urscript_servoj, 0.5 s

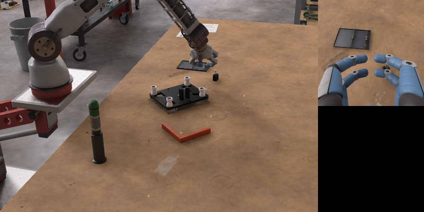R joints -30 49 95 72 37 -36, 810 461 76, -1 65 -76, 100 7 5, 13, tips 18 -14 131, 18 14 130, -18 14 130, -18 -14 130. Torso joints 380. Base. Camera 1272 -1524 928, -29 84 -46, 95 31 -4
servoj([-0.5183, 0.8528, 1.6660, 1.2619, 0.6471, -0.6308])
rq_move(230)
set_thumb([0.018, -0.014, 0.131])
set_index([0.018, 0.014, 0.130])
set_middle([-0.018, 0.014, 0.130])
set_ring([-0.018, -0.014, 0.130])
set_torso([0.380])
set_base([0.000, 0.000, 0.0000])

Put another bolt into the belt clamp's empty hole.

servoj([-0.7154, 0.8854, 1.5086, 0.6056, 0.4579, 0.1800])
rq_move(229)
set_thumb([0.018, -0.015, 0.130])
set_index([0.018, 0.015, 0.130])
set_middle([-0.018, 0.015, 0.130])
set_ring([-0.018, -0.015, 0.130])
set_base([0.000, 0.000, 0.0001])
